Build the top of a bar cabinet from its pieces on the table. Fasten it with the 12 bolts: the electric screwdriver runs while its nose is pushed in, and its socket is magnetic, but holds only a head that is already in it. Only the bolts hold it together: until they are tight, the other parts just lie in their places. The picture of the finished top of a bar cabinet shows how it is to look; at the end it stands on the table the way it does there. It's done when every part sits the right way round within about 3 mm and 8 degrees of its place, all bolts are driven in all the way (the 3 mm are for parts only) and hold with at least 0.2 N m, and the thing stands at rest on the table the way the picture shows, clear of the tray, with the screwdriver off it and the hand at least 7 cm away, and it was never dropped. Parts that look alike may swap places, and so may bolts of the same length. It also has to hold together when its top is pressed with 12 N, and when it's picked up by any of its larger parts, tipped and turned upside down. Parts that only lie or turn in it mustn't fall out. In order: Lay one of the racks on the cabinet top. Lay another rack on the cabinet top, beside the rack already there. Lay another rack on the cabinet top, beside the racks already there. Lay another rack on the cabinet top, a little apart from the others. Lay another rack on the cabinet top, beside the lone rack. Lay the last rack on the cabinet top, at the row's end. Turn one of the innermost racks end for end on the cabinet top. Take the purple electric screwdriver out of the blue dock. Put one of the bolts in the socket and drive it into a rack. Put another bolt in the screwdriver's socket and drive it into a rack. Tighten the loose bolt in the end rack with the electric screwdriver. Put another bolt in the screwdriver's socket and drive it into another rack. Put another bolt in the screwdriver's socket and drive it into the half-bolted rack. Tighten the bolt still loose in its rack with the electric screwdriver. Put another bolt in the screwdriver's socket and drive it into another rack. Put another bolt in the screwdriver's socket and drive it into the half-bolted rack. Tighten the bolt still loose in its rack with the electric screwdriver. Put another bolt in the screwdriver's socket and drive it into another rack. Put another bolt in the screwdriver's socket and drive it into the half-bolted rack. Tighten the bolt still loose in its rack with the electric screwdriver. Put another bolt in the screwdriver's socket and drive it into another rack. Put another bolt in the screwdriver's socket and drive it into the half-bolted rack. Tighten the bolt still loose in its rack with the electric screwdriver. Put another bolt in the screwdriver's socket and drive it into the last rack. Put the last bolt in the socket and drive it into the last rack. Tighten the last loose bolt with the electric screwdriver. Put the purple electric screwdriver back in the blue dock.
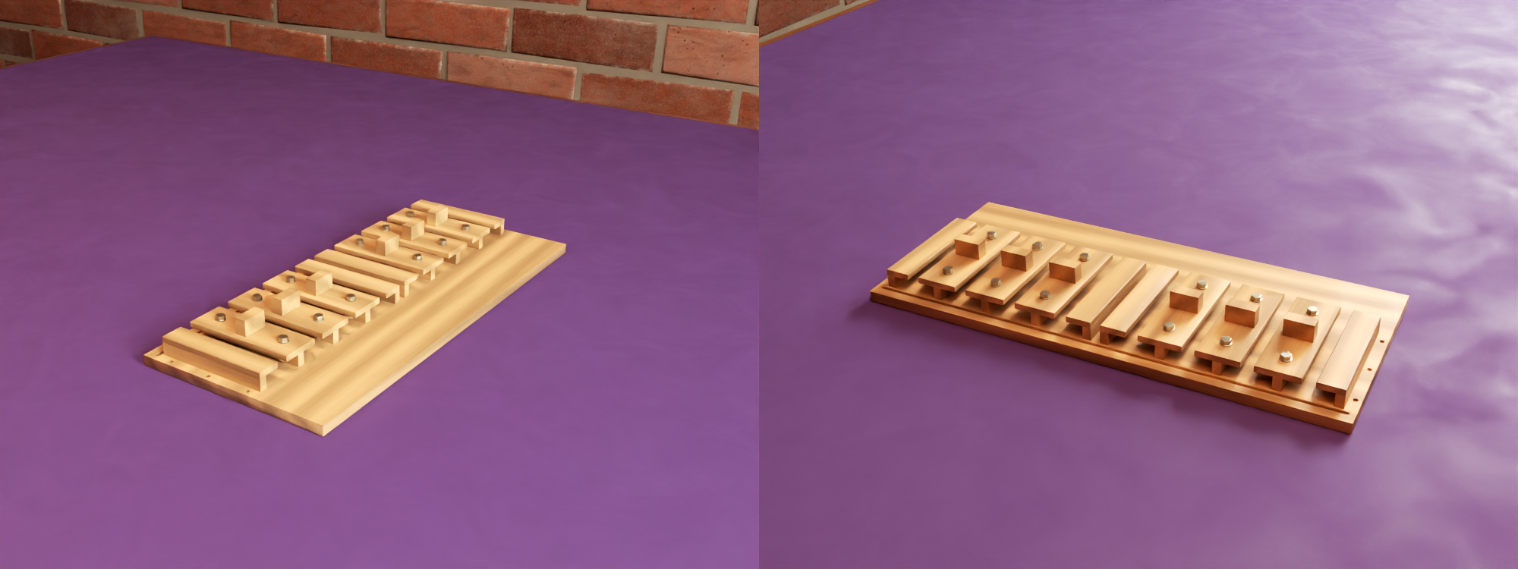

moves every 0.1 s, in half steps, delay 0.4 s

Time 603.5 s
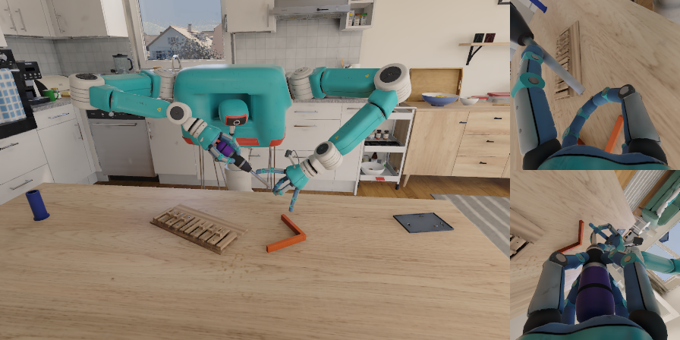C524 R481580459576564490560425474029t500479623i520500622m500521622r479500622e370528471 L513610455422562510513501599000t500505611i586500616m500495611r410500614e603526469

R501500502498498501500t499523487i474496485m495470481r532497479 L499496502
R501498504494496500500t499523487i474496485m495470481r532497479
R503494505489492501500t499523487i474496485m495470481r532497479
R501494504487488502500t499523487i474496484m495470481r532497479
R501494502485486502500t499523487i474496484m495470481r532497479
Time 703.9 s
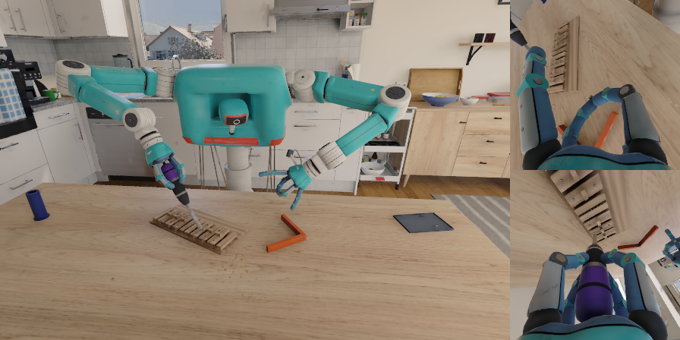C524 R438591436546584470584448483028t500479623i520500622m500521622r480500622e354519483 L514610455423563510509495599000t500506610i584500618m500495610r416500618e612543482

Ri474497485m496469480r530497480
Ri474497485m496469480r530497480
Ri474497485m496469480r530497480
R501494504i474497485m496469480r530497480
R506490508501500496500i474497485m496469480r530497480
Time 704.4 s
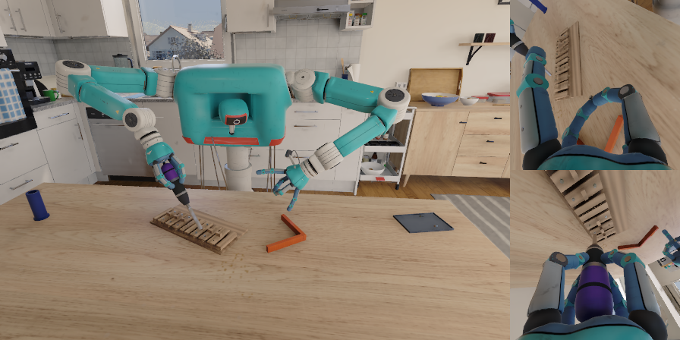C524 R438591436546584470584448483028t500479623i520500622m500521622r480500622e354519483 L513610455422562510513500599000t500506610i584500618m500495610r416500618e612545481

R513484514502498492500i474497485m496469480r530497480e499492502
R524476526504498487500i474497485m496469480r530497480
R535470537507498483500i474497485m496469480r530497480
R541470543510498480500i474497485m496469480r530497480
R545468545508496479500i474497485m496469480r530497480
R547468545508496479500i474497485m496469480r530497480
R549466546511496478500i474497485m496469480r530497480
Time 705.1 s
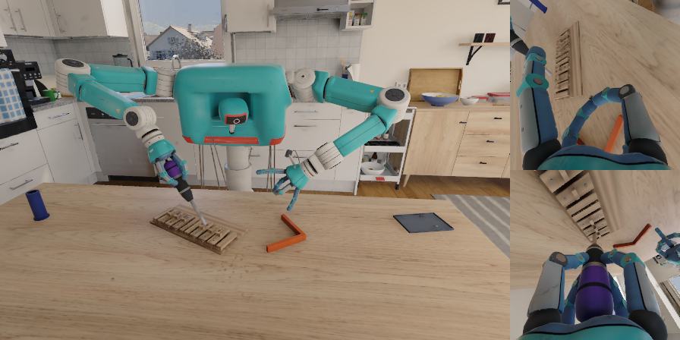C524 R441589439551581472581444483028t500479623i520500622m500521622r480500622e354518484 L513610455422562510513500599000t500506610i584500618m500495610r416500618e612544481

R549468546513496479500i474497485m496469480r530497480
R550472544511496478500i474497485m496469480r530497480
R549476537510496480500i474497485m496469480r530497480e515510486
R549480531509498484500i474497485m496469480r530497480
R548488520505498489500i474497485m496469480r530497480
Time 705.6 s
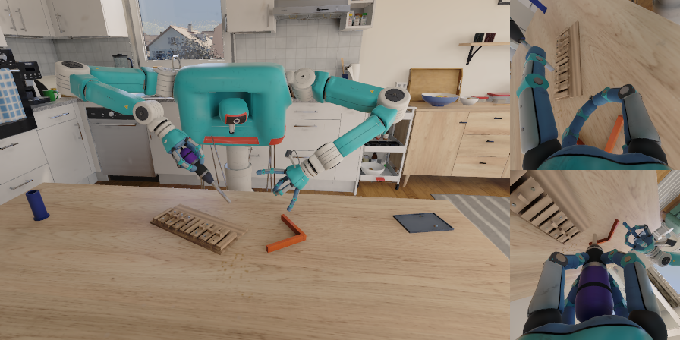C524 R454581450566573481570431479028t500479623i520500622m500521622r480500622e354519484 L513610455422562510513500599000t500506610i584500618m500495610r416500618e612545481

R547496512i474497485m496469480r530497480
R546500501501500498500i474497485m496470480r530497480
R542504498501500498500t499524486i474497485m496470480r530497480
R536506498i474497485m496470480r530497480
R528506496i474497485m496470480r530497480
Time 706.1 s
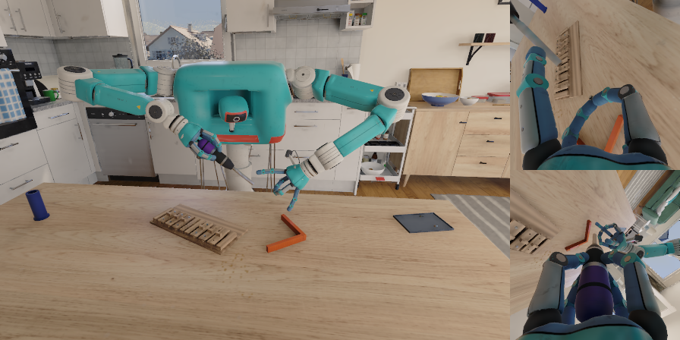C524 R467577460577563489559423475028t500479623i520500622m500521622r480500622e358523479 L513610455422562510513500599000t500506610i584500618m500495610r416500618e611544481

R517504499i474497485m496469480r530497480
R510502501i474497485m496469480r530497480
Ri474497485m496469480r530497480
R501496502i474497485m496470480r530497480
Ri474497485m496470480r530497480
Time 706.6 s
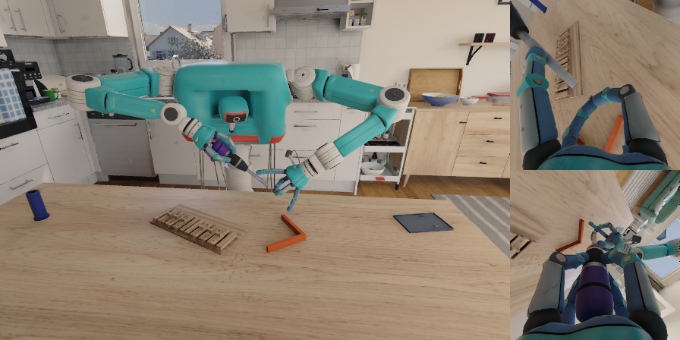C524 R478579459578562490558423474028t500479623i520500622m500521622r480500622e366529473 L513610455422562510513500599000t500506610i584500618m500495610r416500618e611544481

Ri474497485m496470480r530497480
Ri474497485m496470480r530497480
Ri474497485m496470480r530497480
Ri474497485m496470480r530497480
Ri474497485m496470480r530497480
Ri474497485m496470480r530497480
Ri474497485m496470480r530497480
Ri474497485m496470480r530497480
Ri474497485m496470480r530497480
Ri474497485m496470480r530497480
Ri474497485m496470480r530497480
Ri474497485m496470480r530497480 Lt500499500
R501496502i474497485m496470480r530497480
Ri474497485m496470480r530497480
R503500503i474497485m496470480r530497480
R505504504i474497485m496470480r530497480
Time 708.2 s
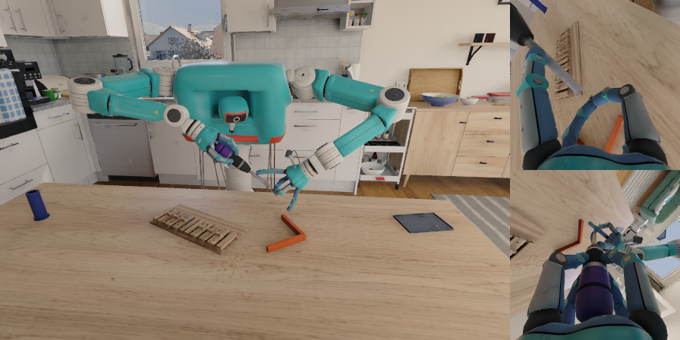C524 R479580459578562489558423474028t500479623i520500622m500521622r480500622e368531472 L513610455422562510513500599000t500506610i584500618m500495610r416500618e611544481

R507504504i474497485m496470480r530497480
R507502504i474497485m496470480r530497480 L501494502
R506502502i474497485m496470480r530497480
R504500501i474497485m496470480r530497480 L499496502
R503498503498498499500i474496485m496470480r530497480
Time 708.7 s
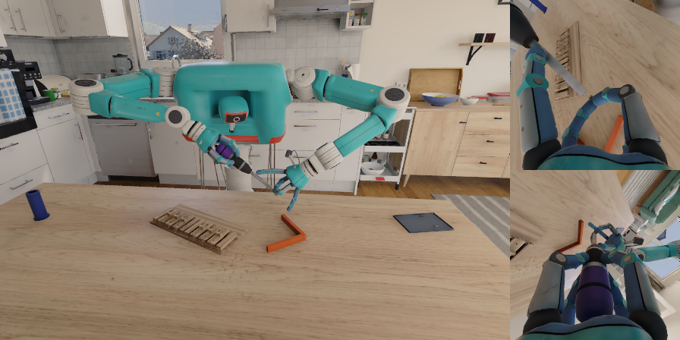C524 R480581459578562489558423474028t500479623i520500622m500521622r480500622e368532472 L513610455422562510513500599000t500505610i584500618m500494610r416500618e611544481

R501498502492494500500i474496485m496470480r530497480
R501498502487490500500i474496485m496470480r530497480
R501494502485488502500i474496485m496470480r530497480
R502494501485486502500i474496485m496470480r530497480
R502494499485486502500i474496485m496470480r530497480
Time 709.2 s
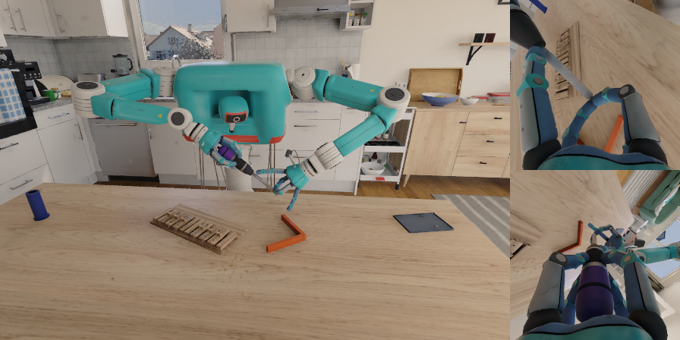C524 R482583459578562490558422476028t500479623i520500622m500521622r480500622e370534471 L513610455422562510513500599000t500505610i584500618m500494610r416500618e611544481

R501496498485488502500i474496485m496470480r530497480
R500496500485488502500i474496485m496470480r530497480 Lm500504497
R499496502485488502500i474496485m496470480r530497480
R499498502485488502500i474496485m496470480r530497480
Ri474496485m496470480r530497480
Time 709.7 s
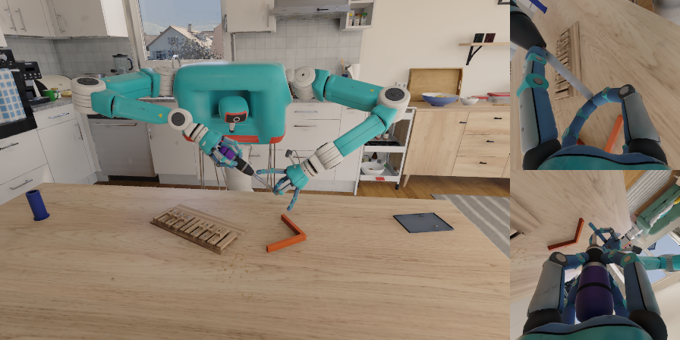C524 R482583459578562490562421494028t500479623i520500622m500521622r480500622e371531471 L513610455422562510513500599000t500505610i584500618m500494610r416500618e611544481

R499496504511508499500i474496485m496470480r530497480
R499496504528524496500i474496485m496470481r530497480
R501496504539534495500i474496485m496470481r530497480 Lt500499499
R501496504543538494500i474496485m496470481r530497480
R503494503546538493500i474496485m496470481r530497480
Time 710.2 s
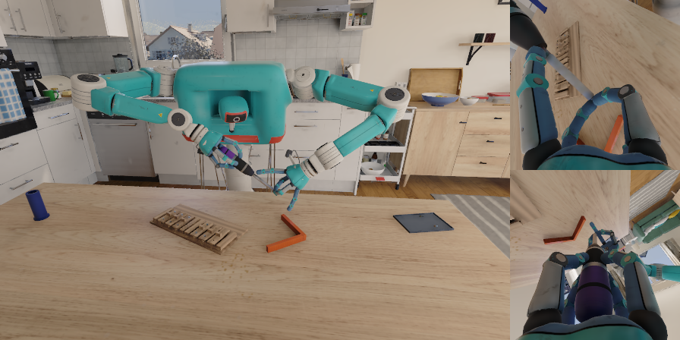C524 R482583459578562490563422506028t500479623i520500622m500521622r480500622e371528470 L513610455422562510513500599000t500505611i584500618m500494610r416500618e611544481

R501494502546538493500i474496485m496470481r530497480
R501496502543538494500i474496485m496470480r530497480
R501496504530526496500i474496485m496470480r530497480
R501494502500500500500i474496485m496470480r530497480
R502492499474478505500i474496485m496470480r530497480
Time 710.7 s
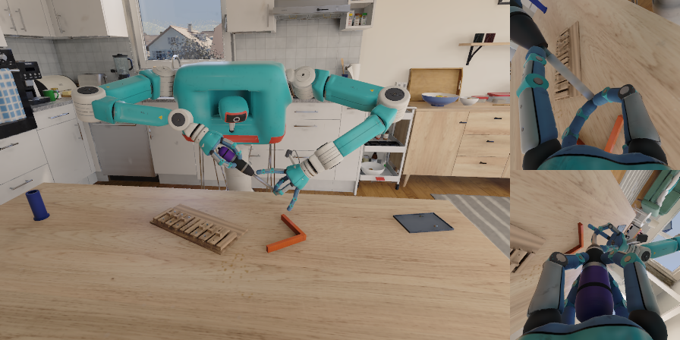C524 R482583459578562489553426458028t500479623i520500622m500521622r480500622e370537472 L513610455422562510513500599000t500506610i584500618m500494610r416500618e611544481

R502492499460466509500i474496485m496470480r530497480e512454487 Lm500503498
R504492499453460509500i474496485m496470480r530497480
R504490499452458509500i474496485m496470481r530497480
R504492501453458509500i474496485m496470480r530497480
R504492501453456509500i474496485m496470480r530497480 Lt500498499
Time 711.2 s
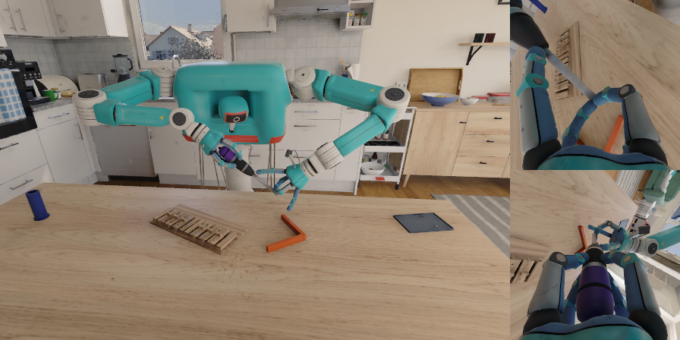C524 R482583459577563489552429452028t500479623i520500622m500521622r480500622e370540472 L513610455422562510513500599000t500506611i584500618m500495610r416500618e611544481

R502492501462466508500i474496485m496470480r530497480
R500492500486488504500i474496485m496470481r530497481
R499494502509508498500i474496485m496470481r530497481
R499492502524522497500i474496485m496470481r530497481 Lm500502499
R495492503531528494500i474496485m496470480r530497480
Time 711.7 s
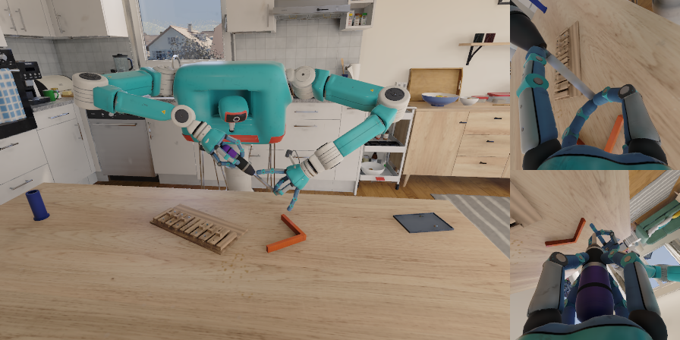C524 R483582459575565491566425508028t500479623i520500622m500521622r480500622e374527469 L513610455422562510513500599000t500506611i584500618m500495610r416500618e611544481

R491492503529528492500i474496485m496470480r530497480
R486494504524522490500i474496485m496470480r530497480
R482492503515516490500i474496485m496470481r530497481
R482490503509510490500i474496485m496470481r530497481
R487488500i474496485m496470481r530497481 Lt500498499
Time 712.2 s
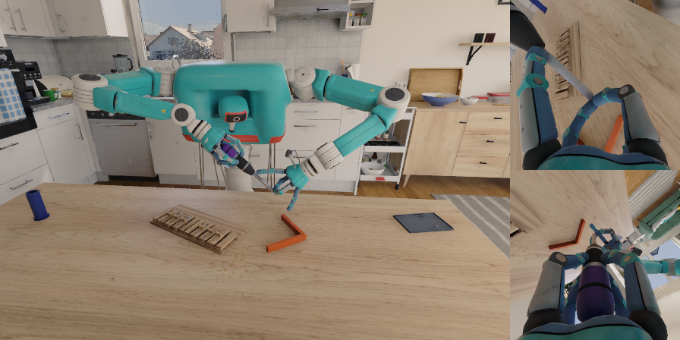C524 R483581459575566491565425489028t500479623i520500622m500521622r480500622e373528469 L513610455422562510513500599000t500505610i584500618m500496610r416500618e611544481

R494488498i474496485m496470481r530497481 L499498502
R501498502i474496485m496470481r530497481
Ri474496485m496470481r530497481
Ri474496485m496470481r530497481
Ri474496485m497470481r530497481
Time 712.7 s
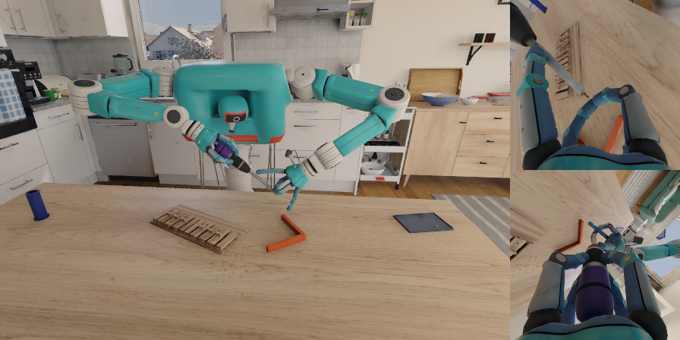C524 R479580459578561489558422474028t500479623i520500622m500521622r480500622e367532473 L513610455422562510513500599000t500505610i584500618m500496610r416500618e611544481

Ri474496485m497470481r530497481
Ri474496485m497470481r530497481
Ri474496485m497470481r530497481
Ri474496485m497470481r530497481
Ri474496485m497470481r530497481
Ri474496485m497470481r530497481
Ri474496485m497470481r530497481
R495496503i474496485m497470481r530497481 L504494501t500499499i501500499r499500499
R489498503i474496485m497470481r530497481 L508490500t500503500i506500496m500498500r494500496
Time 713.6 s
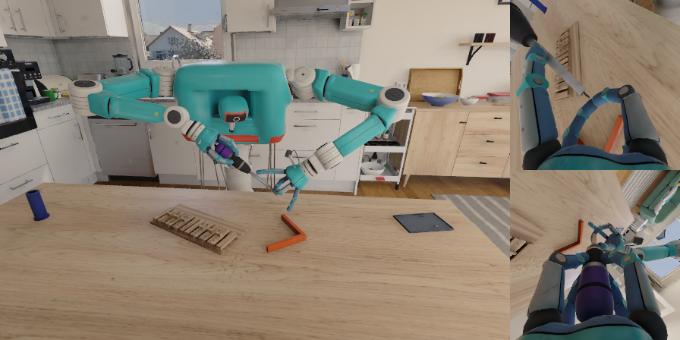C524 R479581459578562489558422475028t500479623i520500622m500521622r480500622e367533473 L513610455422562510513500599000t500505610i584500618m500496610r416500618e611544481

R479498500501500504500i474496485m497470481r530497481 L515486500t500507501i510500493m500493501r490500493
R471492492502500513500i474496485m497470481r530497481 L525480499t500508501i510500493m500491502r490500493
R469484478503500526500i474496485m497470481r530497481 L545480497501498496500i508500494r492500494
R472474460505500541500i474496485m497470481r530497481 L564486494503496490500m500496501
R477470451506500552500i474496485m497470481r530497481 L580496490507492483500
R484470447507500554500i474496485m497470481r530497481 L594504486508490479500i501500499r499500499
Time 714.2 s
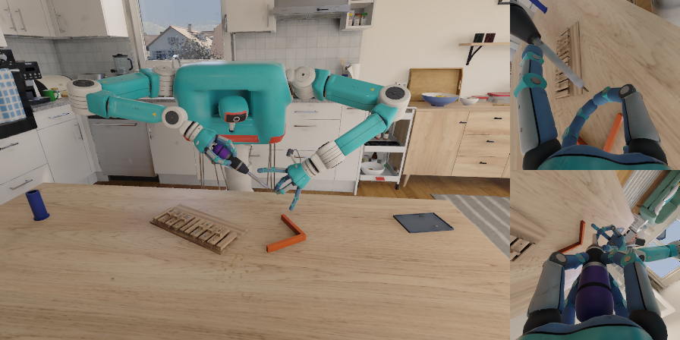C524 R477581459577563489559423474028t500479623i520500622m500521622r480500622e366531474 L514609455422562510513500599000t500507610i588500615m500494610r412500615e612543482

R487476446507500554500i474496485m497470481r530497481 L600508486509490478500
R491484445507500554500i474496485m497470481r530497481 L605510485509488478500
R493494446506500552500i474496485m497470481r530497481 L604510487507488477500i501500499
R494504450504500549500i474496485m497470481r530497481 L602510486507488477500
R495512461503500538500i474496485m497470481r530497481 L601512488507488477500e504470514
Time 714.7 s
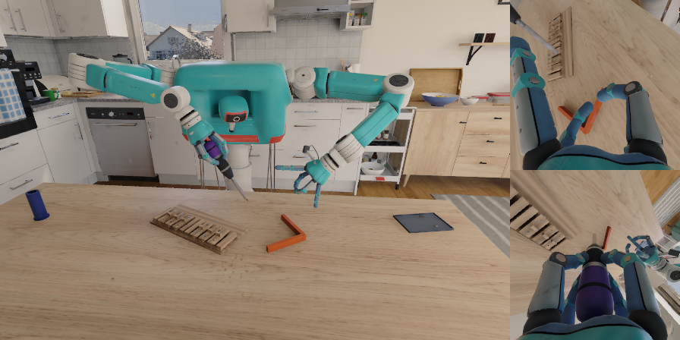C524 R469577448548587493583452471028t500479623i520500622m500521622r480500622e376512470 L533607453429570509507495600013t500513611i596500609m500487611r404500609e617534490

R498520479501502523500i474496485m497470481r530497481 L601512488507486477500
R500522492501502511500i474496485m497470481r530497481 L600510488505486476500
R498520499501500504500i474496485m497470481r530497481 L599510490505486476500
R500506500i474496485m497470481r530497481 L602508486503486476500
Ri474496485m497470481r530497481 L602510486503486476500
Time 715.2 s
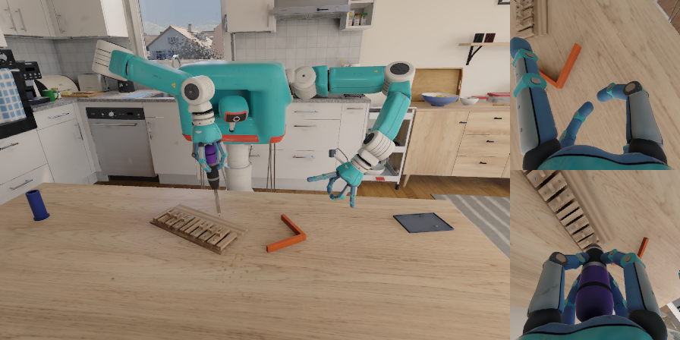C524 R466578435506600499595494470028t500479623i520500622m500521622r480500622e399506464 L561611448444582507494488599013t500513611i595500610m500487611r405500610e620525497

Ri474496485m497470481r530497481 L604510487503484476500
Ri474496485m497470481r530497481 L602510486503484476500
R500494500i474496485m497470481r530497481 L601510488502484478500
Ri474496485m497470481r530497481 L603510489500484477500
Ri474496485m497470481r530497481 L603512489500486477500
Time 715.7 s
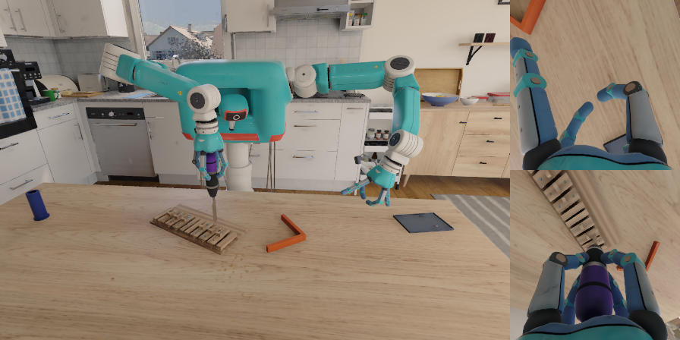C524 R466583434501600500595499470028t500479623i520500622m500521622r480500622e403508463 L589615444462592504478487597013t500513611i595500610m500487611r405500610e621522499

Ri474496485m497470481r530497481 L601512488500486477500
Ri474496485m497470481r530497481 L598512487499484477500
Ri474496485m497470481r530497481 L595512488498484479500
Ri474496485m497470481r530497481 L582510491497486480500
Ri474496485m497470481r530497481 L559504492498490487500
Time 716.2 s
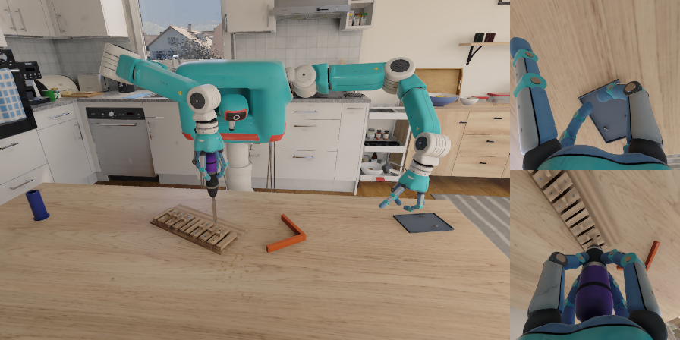C524 R466583433501600499595499470028t500479623i520500622m500521622r480500622e403508463 L617619441482598502462491592013t500513611i595500610m500487611r405500610e621524498

Ri474496485m497470481r530497481 L533500495498494491500
Ri474496485m497470481r530497481 L515498498e497498491
Ri474496485m497470481r530497481
Ri474496485m497470481r530497481
Ri474496485m497470481r530497481
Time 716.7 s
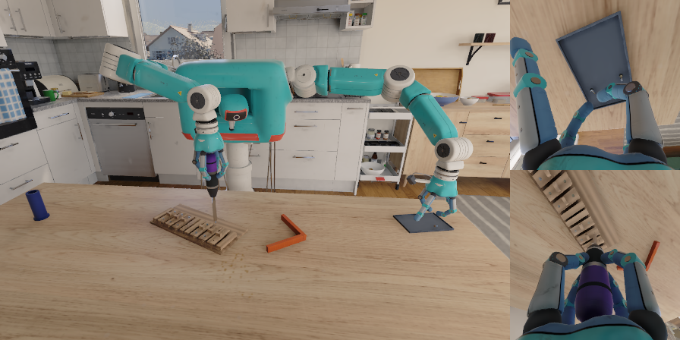C524 R466583433501600499595499470028t500479623i520500622m500521622r480500622e403508463 L640623438498600500450499586013t500513611i595500610m500487611r405500610e620530495

Ri474496485m497470481r530497481
Ri474496485m497470481r530497481
Ri474496485m497470481r530497481
Ri474496485m497470481r530497481
Ri474496485m497470481r530497481 L499496502
Ri474496485m497470481r530497481
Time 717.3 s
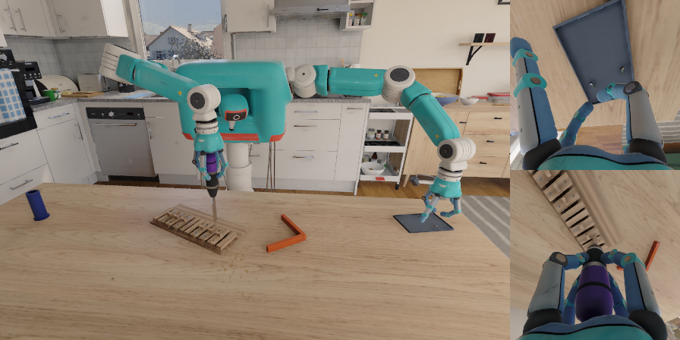C524 R466583433501600499595499470028t500479623i520500622m500521622r480500622e403508463 L642623437500600500449501586013t500513611i595500610m500487611r405500610e619529494

Ri474496485m497470481r530497481
Ri474496485m497470481r530497481 L499496502
Ri474496485m497470481r530497481
Ri474496485m497470481r530497481
Ri474496485m497470481r530497481
Ri474496485m497470481r530497481
Ri474496485m497470481r530497481
Ri474496485m497470481r530497481
Ri474496485m497470481r530497481
Ri474496485m497470481r530497481
R499498502i474496485m497470481r530497481
R499502502i474496485m497470481r530497481
R499504502i474496485m497470481r530497481
R499506502i474496485m497470481r530497481
R499506502i474496485m497470481r530497481
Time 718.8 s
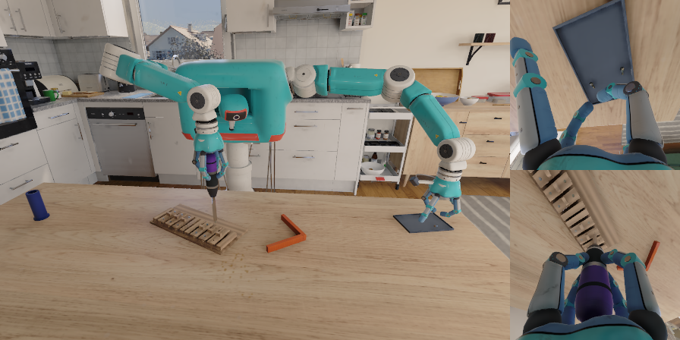C524 R466583433501600499595499470028t500479623i520500622m500521622r480500622e403508463 L642623437500600500449501586013t500513611i595500610m500487611r405500610e619529494

R499506502i474496485m497470481r530497481
R499504502i474496485m497470481r530497481
R499502502i474496485m497470481r530497481
R499500502i474496485m497470481r530497481
R501498502i474496485m497470481r530497481
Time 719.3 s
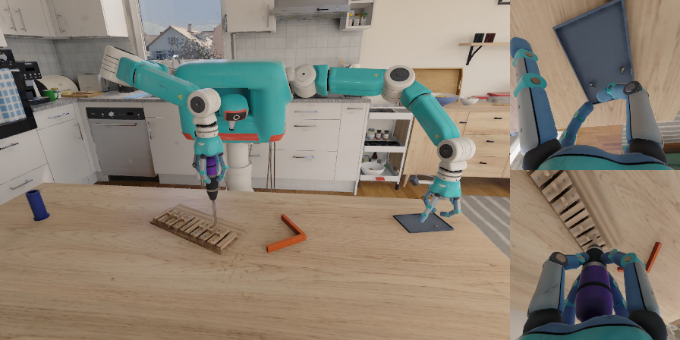C524 R466586433501600499595499470028t500479623i520500622m500521622r480500622e403510463 L642623437500600500449501586013t500513611i595500610m500487611r405500610e619529494

R501498502i474496485m497470481r530497481
R499498502i474496485m497470481r530497481
R499498502i474496485m497470481r530497481
R499498502i474496485m497470481r530497481
R499498502i474496485m497470481r530497481
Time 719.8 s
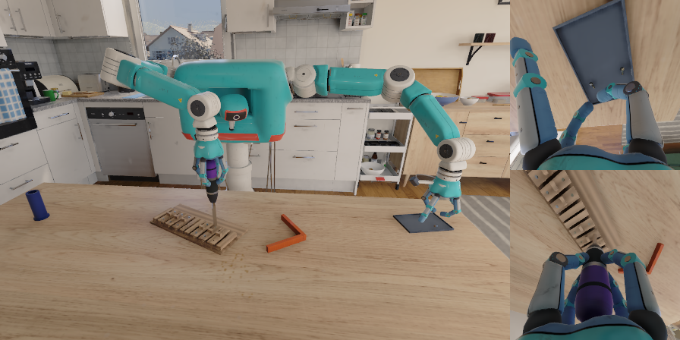C524 R466588433501600499595499470028t500479623i520500622m500521622r480500622e403511463 L642623437500600500449501586013t500513611i595500610m500487611r405500610e619529494

R499498502i474496485m497470481r530497481
R501498502i474496485m497470481r530497481
R501498502i474496485m497470481r530497481
R499498502i474496486m497470481r530497481
R499494502i474496485m497470481r530497481
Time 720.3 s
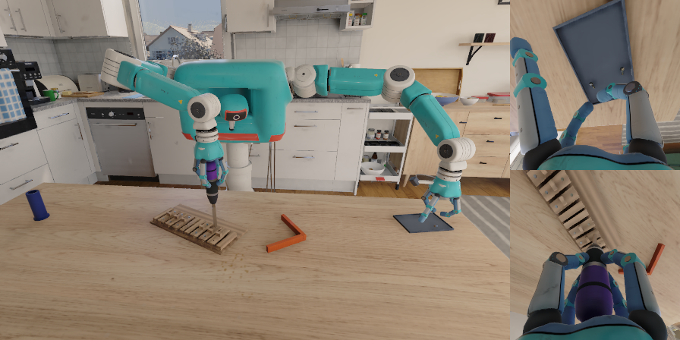C524 R466589433501600499595499470028t500479623i520500622m500521622r480500622e403512462 L642623437500600500449501586013t500513611i595500610m500487611r405500610e619529494

Ri474496485m497470481r530497481
Ri474496485m497470481r530497481
Ri474496485m497470481r530497481
Ri474496485m497470481r530497481
Ri474496485m497470481r530497481
Ri474496485m497470481r530497481
Ri474496485m497470481r530497481
Ri474496485m497470481r530497481
Ri474496485m497470481r530497481
Ri474496485m497470481r530497481
Ri474496485m497470481r530497481
Ri474496485m497470481r530497481
Ri474496485m497470481r530497481
Ri474496485m497470481r530497481
Ri474496485m497470481r530497481
Ri474496485m497470481r530497481
R499496502i474496485m497470481r530497481
Ri474496485m497470481r530497481
R499498502i474496485m497470481r530497481
R499502502i474496485m497470481r530497481
R499504502i474496485m497470481r530497481
R499506502i474496485m497470481r530497481
R499506502i474496485m497470481r530497481
R501506502i474496485m497470481r530497481
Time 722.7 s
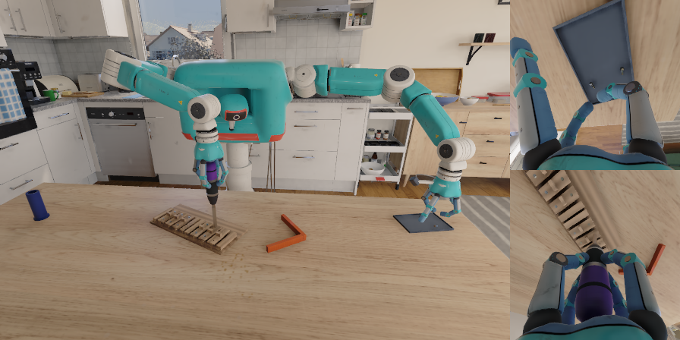C524 R466589433501600499595499470028t500479623i520500622m500521622r480500622e403512462 L642623437500600500449501586013t500513611i595500610m500487611r405500610e619529494

Ri474496485m497470481r530497481
R499504502i474496485m497470481r530497481
Ri474496485m497470481r530497481
Ri474496485m497470481r530497481
Ri474496485m497470481r530497481
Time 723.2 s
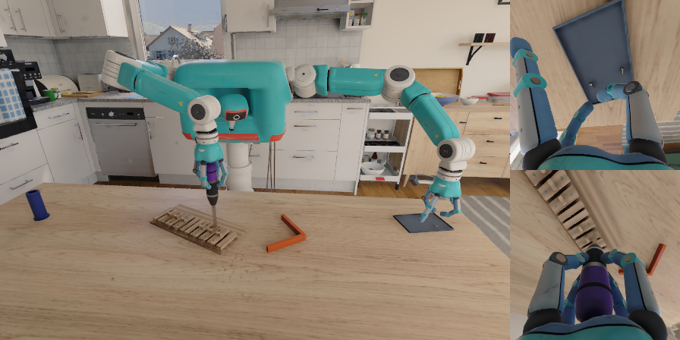C524 R466590433501600499595499470028t500479623i520500622m500521622r480500622e403513462 L642623437500600500449501586013t500513611i595500610m500487611r405500610e619529494

Ri474496485m497470481r530497481
Ri474496485m497470481r530497481
Ri474496485m497470481r530497481
Ri474496485m497470481r530497481
Ri474496485m497470481r530497481
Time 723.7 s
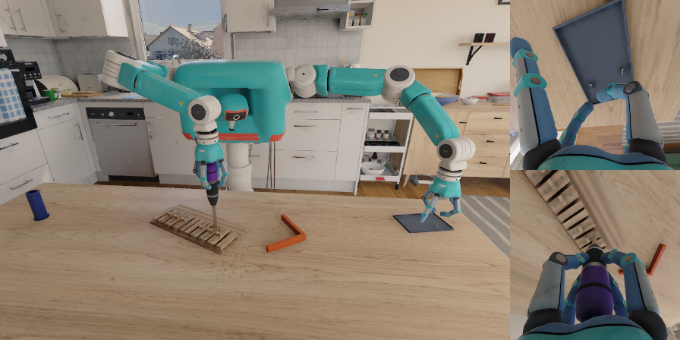C524 R466590433501600499595499470028t500479623i520500622m500521622r480500622e403513462 L642623437500600500449501586013t500513611i595500610m500487611r405500610e619529494

Ri474496485m497470481r530497481
Ri474496485m497470481r530497481
Ri474496485m497470481r530497481
Ri474497485m497470481r530497481
Ri474497485m497470481r530497481
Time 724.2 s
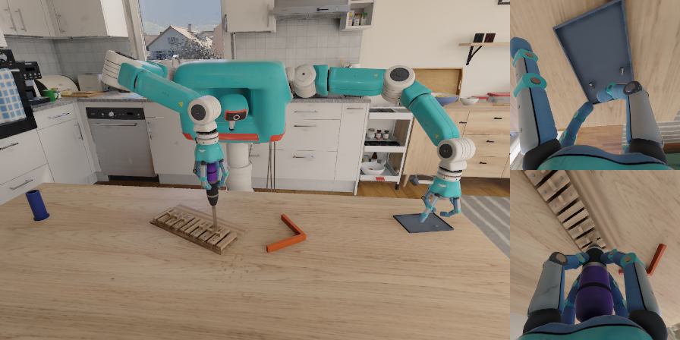C524 R466590433501600499595499470028t500479623i520500622m500521622r480500622e403513462 L642623437500600500449501586013t500513611i595500610m500487611r405500610e619529494

Ri474497485m497470481r530497481
Ri474497485m497470481r530497481
Ri474497485m497470481r530497481
Ri474497485m497470481r530497481
Ri474497485m497470481r530497481
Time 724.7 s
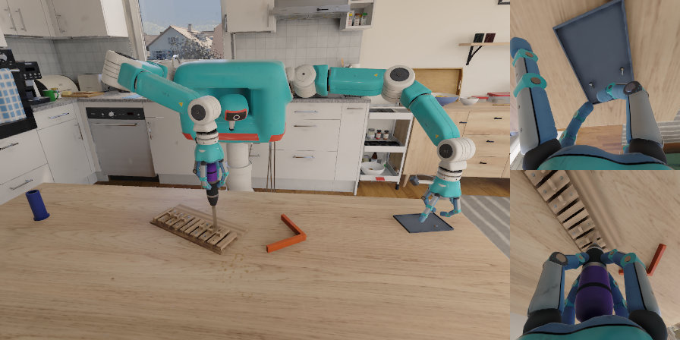C524 R466590433501600499595499470028t500479623i520500622m500521622r480500622e403513462 L642623437500600500449501586013t500513611i595500610m500487611r405500610e619529494

Ri474497485m497470481r530497481
Ri474497485m497470481r530497481
Ri474497485m497470481r530497481
Ri474497485m497470481r530497481
Ri474497485m497470481r530497481
